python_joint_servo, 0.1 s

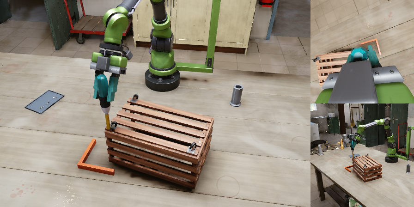R joints 5 16 -8 86 -10 54 -16, 526 -99 284, 51 -10 -85, -20 -98 -1, 34. Camera 1207 175 805, -78 -14 -61, -16 99 -1
arm.servo_j([0.080, 0.280, -0.140, 1.499, -0.179, 0.948, -0.278])
arm.gripper.move(0.034)

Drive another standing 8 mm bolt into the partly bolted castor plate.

arm.servo_j([0.080, 0.285, -0.140, 1.508, -0.176, 0.937, -0.272])
arm.gripper.move(0.000)
